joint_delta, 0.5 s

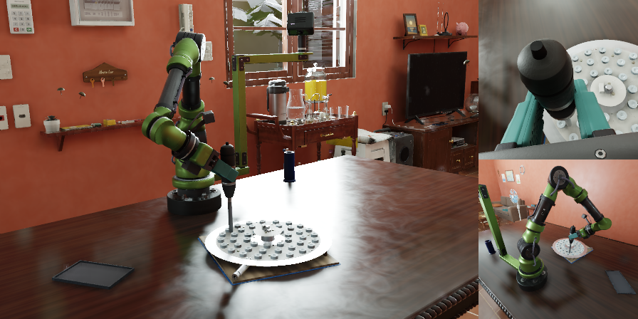R joints 23 23 -23 109 7 114 -6, 306 -92 939, 8 80 -60, 100 -10 0, 36. Camera 1256 -786 1228, -77 60 -21, 62 79 -3

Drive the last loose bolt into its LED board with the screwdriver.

R493495497508508484507490
